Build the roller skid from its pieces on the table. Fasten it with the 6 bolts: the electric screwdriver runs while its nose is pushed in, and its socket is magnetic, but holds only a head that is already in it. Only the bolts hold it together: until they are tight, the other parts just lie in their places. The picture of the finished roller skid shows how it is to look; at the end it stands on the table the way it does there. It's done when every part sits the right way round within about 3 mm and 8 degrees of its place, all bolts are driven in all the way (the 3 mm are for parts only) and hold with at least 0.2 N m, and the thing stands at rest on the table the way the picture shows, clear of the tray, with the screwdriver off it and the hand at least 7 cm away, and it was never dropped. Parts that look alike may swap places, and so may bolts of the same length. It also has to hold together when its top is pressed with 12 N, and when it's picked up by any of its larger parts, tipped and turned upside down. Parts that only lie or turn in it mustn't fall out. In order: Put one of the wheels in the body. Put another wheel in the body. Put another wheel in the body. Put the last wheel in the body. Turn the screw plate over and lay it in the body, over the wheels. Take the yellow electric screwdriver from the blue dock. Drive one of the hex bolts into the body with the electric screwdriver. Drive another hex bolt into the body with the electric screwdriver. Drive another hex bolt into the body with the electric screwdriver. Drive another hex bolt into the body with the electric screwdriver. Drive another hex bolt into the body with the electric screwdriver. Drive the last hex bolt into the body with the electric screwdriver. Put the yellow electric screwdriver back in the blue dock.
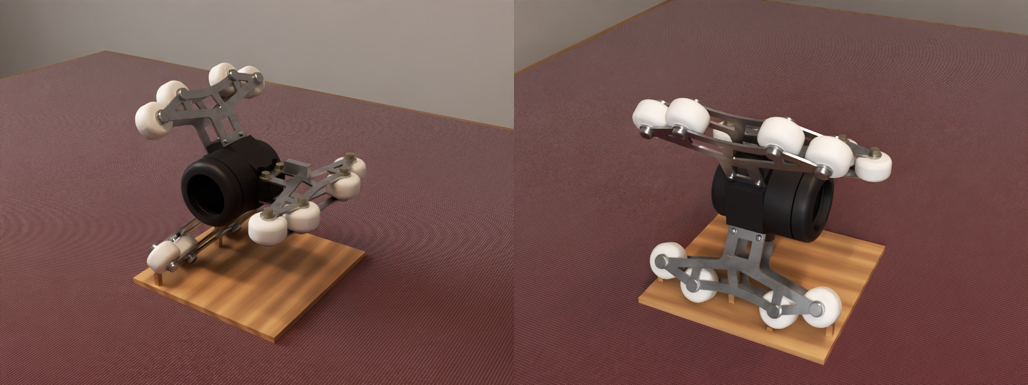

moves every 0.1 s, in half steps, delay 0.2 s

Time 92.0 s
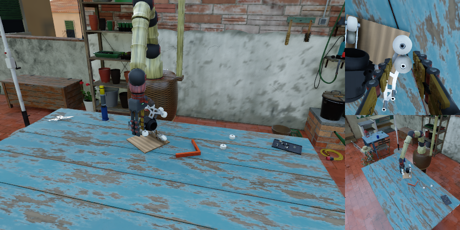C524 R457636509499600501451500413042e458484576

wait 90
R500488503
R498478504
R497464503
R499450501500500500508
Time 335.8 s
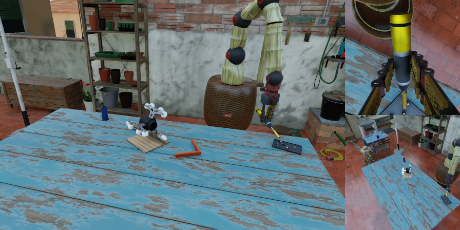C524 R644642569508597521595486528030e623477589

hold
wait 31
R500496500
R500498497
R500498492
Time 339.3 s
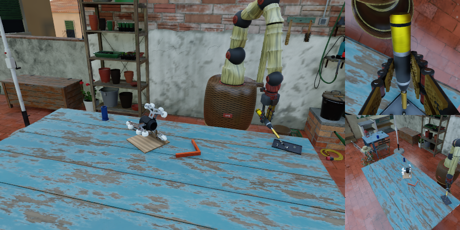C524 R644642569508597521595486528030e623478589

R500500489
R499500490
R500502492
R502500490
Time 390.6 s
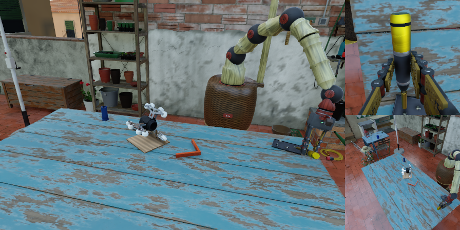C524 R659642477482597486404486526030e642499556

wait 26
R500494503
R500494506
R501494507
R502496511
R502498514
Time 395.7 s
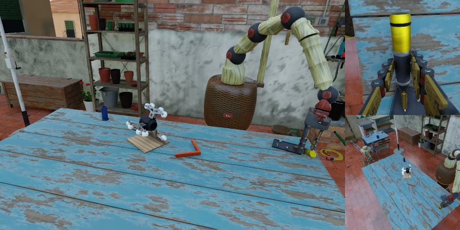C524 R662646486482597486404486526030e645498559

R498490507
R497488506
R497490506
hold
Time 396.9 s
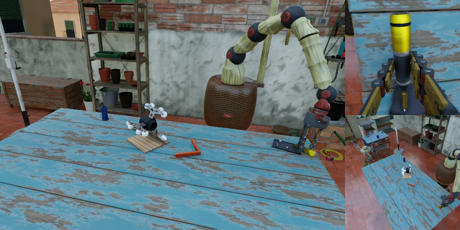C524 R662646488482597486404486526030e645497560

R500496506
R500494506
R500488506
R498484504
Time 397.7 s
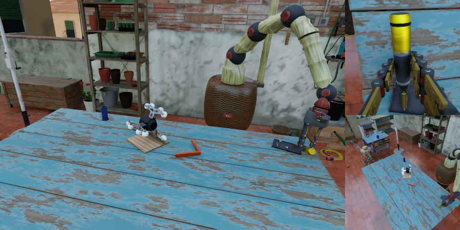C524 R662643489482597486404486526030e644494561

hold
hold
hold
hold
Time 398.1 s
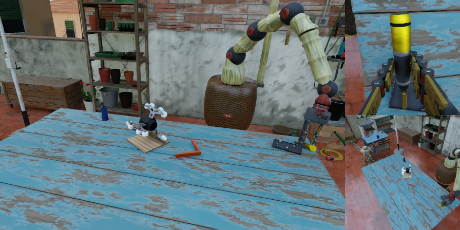C524 R662640489482597486404486526030e644493562

hold
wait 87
R499492501
R499488501
R497482500
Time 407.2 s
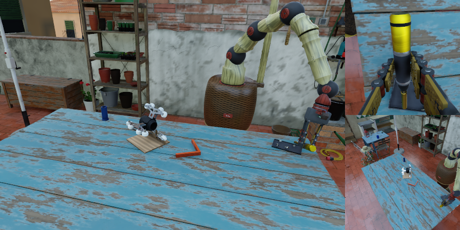C524 R662640489482597486404486526030e644493562

R493482490
R491484476
R493494471
R494504476
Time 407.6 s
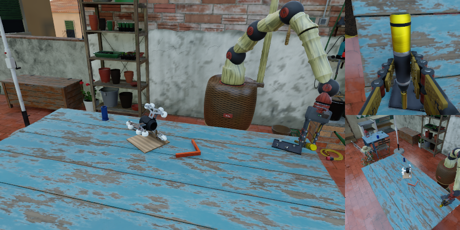C524 R661638486482597486404486526030e643493562

R493510487
R497508497499500499500
R498504504
R498502504
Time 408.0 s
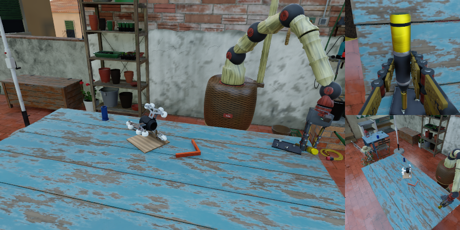C524 R660641483482597487404486526030e643496559

hold
R499498501
hold
R498496504
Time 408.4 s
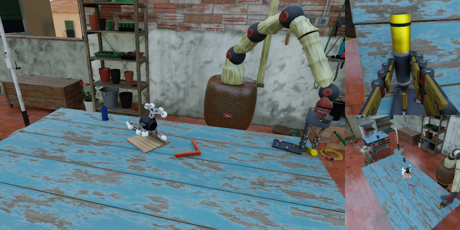C524 R660642483482597486404486526030e643497559

hold
hold
hold
hold
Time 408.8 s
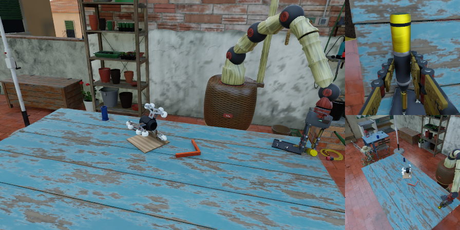C524 R660642483482597486404486526030e643497559

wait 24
R500496506
R502498509
R504498510
R504498510
R502500511
R502500511
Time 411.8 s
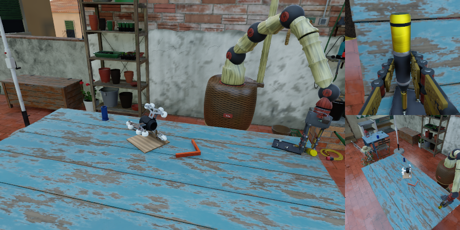C524 R661643484482597486404486526030e644497559

R502498511
R502498511
R501498513
R501498513
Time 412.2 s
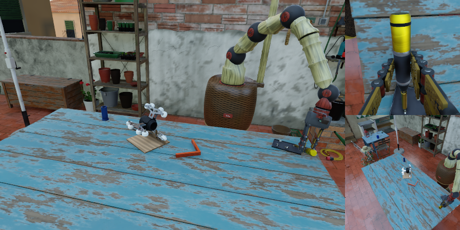C524 R662644486482597486404486526030e644497559

R502498511
R502498509
R500498508
R500498508
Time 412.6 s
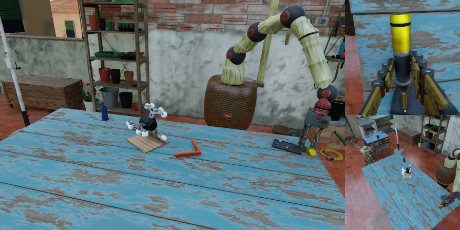C524 R662645488482597486404486526030e645497560

R500496508
R500496506
R500496506
R498496507
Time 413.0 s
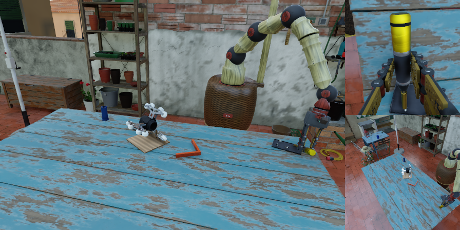C524 R662645489482597486404486526030e645496560

R498496507
R498498507
R500498506
R500496506
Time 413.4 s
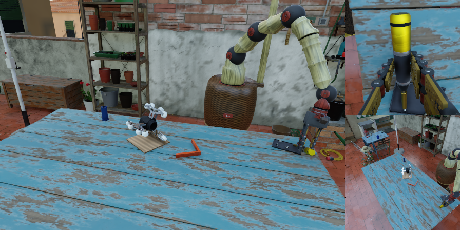C524 R663646490482597486404486526030e645497560

R498490504
R497488506
hold
R497496506
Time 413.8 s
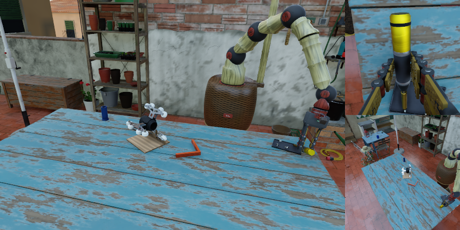C524 R663646490482597486404486526030e645496561

R500496506
R500496506
R500496506
hold
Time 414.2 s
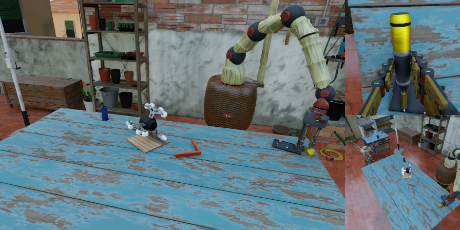C524 R663646491482597486404486526030e645496561

R500496506
hold
R500494506
R500492506
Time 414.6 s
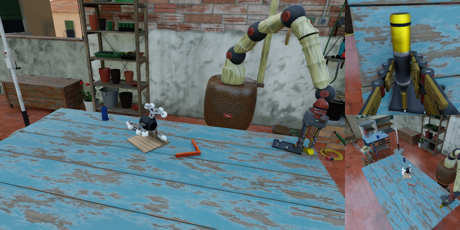C524 R663646492482597486404486526030e646496561

R500488506
R500482503
R500474503
R500472503
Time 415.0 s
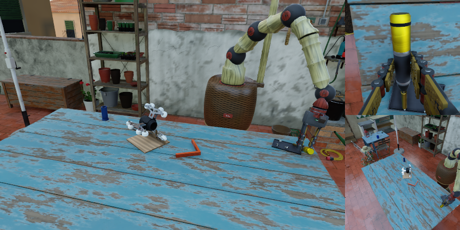C524 R663645492482597486404486526030e645495562

R500474503
R500482503
R499488501
hold
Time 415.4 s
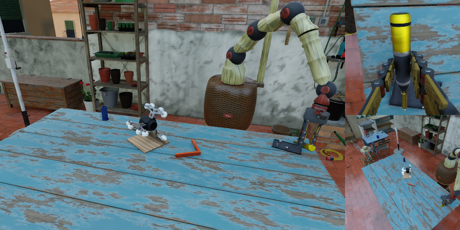C524 R663641493482597486404486526030e645492564

hold
hold
hold
hold
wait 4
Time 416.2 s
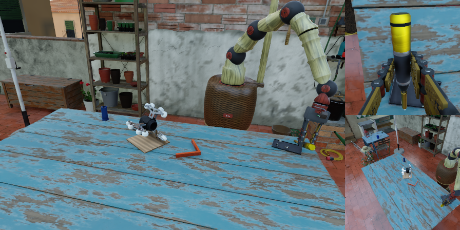C524 R663640492482597486404486526030e645492564

hold
hold
hold
hold
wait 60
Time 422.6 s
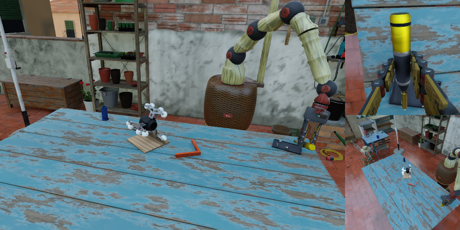C524 R663640492482597486404486526030e645492564

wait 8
R497488506500502500500
R494476505497502500500
R477460508494504500500
R457446512491508502500
R437436512490510504500
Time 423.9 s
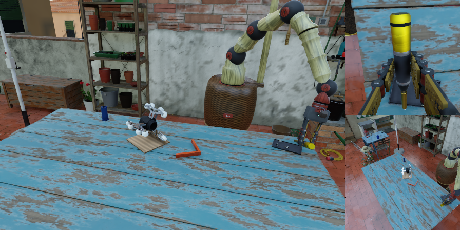C524 R662638493482597485405487527030e643489566

R423434511490510504500
R413438512490512504500
R410440515491512505500
R410442515491510505500
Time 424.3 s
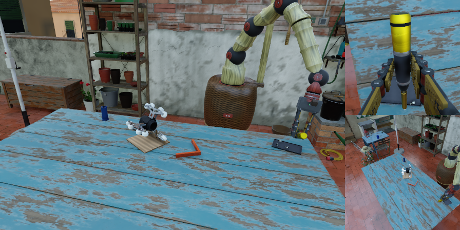C524 R648625495480596479407488535030e633477574

R409444513491510505500
R406448513491512505500
R406448513488512505500e461468525
R406448513488512505500
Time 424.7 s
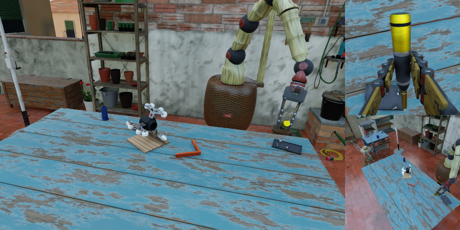C524 R628614498475593474411488543030e623468582

R405448514490512507500
R402452517491512508500
R402448514488512508500
R403448516488512508500
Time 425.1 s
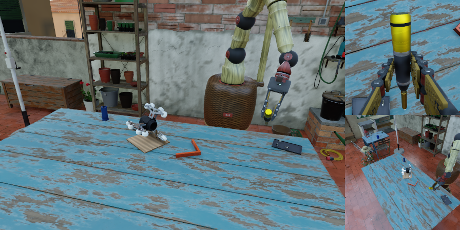C524 R607604500470590469415489551030e614461591

R403448519488512508500
R403450521488514508500
R403450519490514509500
R403452519490514509500
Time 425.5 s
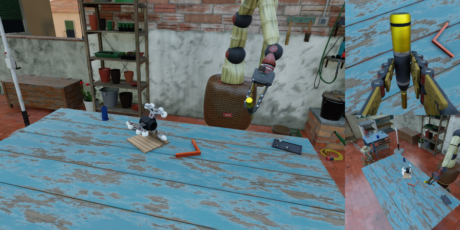C524 R586593504463585464420490560030e606457601

R404456520490514509500
R403456521488514511500
R403454521488514511500
R403456524488516511500
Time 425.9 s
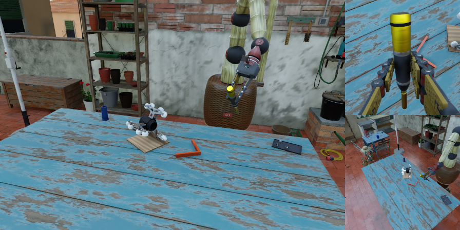C524 R565584508454580461427491568030e601455609

R403458524488516511500
R402460520490516512500
R403460519490516512500
R404460517488516514500
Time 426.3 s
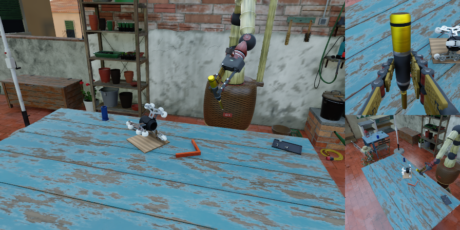C524 R544576513444573460436493576030e598454615

R407462517488516514500
R407464520491514514500e481504491
R406466522491514514500
R407468520491516514500
